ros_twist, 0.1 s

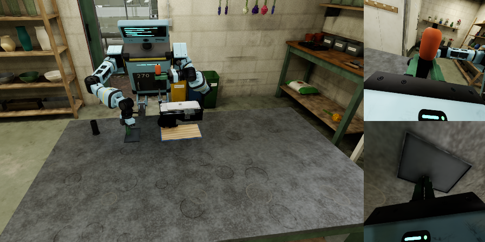R 589 -150 776, 5 -7 -100, 81 59 0, 5. L 532 60 1132, 9 -100 1, -100 -9 0, 29. Base. Camera 1752 76 1593, -84 9 -54, 11 99 0

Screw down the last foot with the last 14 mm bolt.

right_twist: {linear: {x: 0.000, y: 0.000, z: 0.000}, angular: {x: 0.00, y: 0.00, z: 0.00}}
right_gripper: {position: 0.007}
left_twist: {linear: {x: 0.000, y: 0.000, z: 0.000}, angular: {x: 0.00, y: 0.00, z: 0.00}}
left_gripper: {position: 0.001}
cmd_vel: {linear: {x: 0.000, y: 0.000}, angular: {z: 0.00}}
